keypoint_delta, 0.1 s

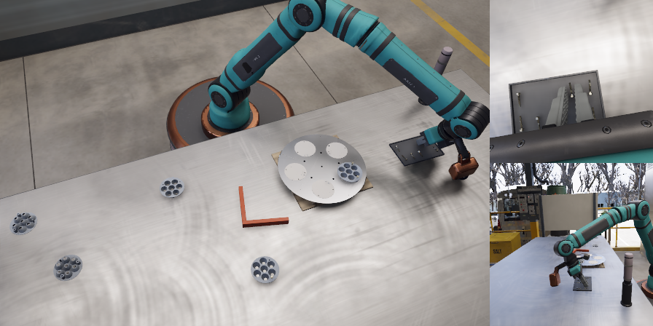R 583 1028 919, -18 88 45, 93 0 38, 12. Base. Camera 1046, 0 78 63, 100 0 0

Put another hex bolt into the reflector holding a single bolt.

R499500500513501505490501496 B500500500
